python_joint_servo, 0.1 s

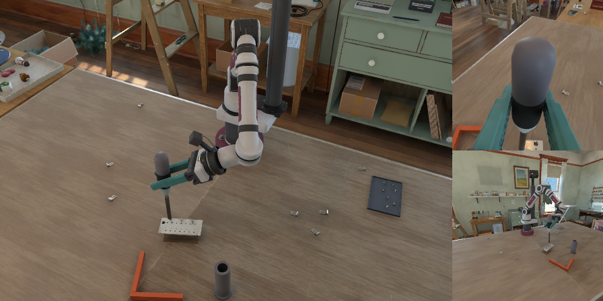R joints -28 33 101 -94 90 -71, 450 -9 1006, 36 -83 -44, -93 -37 -6, 34. Camera 989 457 1718, -66 -34 -67, -45 89 -1
arm.servo_j([-0.483, 0.576, 1.761, -1.645, 1.564, -1.243])
arm.gripper.move(0.034)

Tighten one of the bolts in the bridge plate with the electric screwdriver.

arm.servo_j([-0.461, 0.638, 1.771, -1.641, 1.566, -1.218])
arm.gripper.move(0.000)
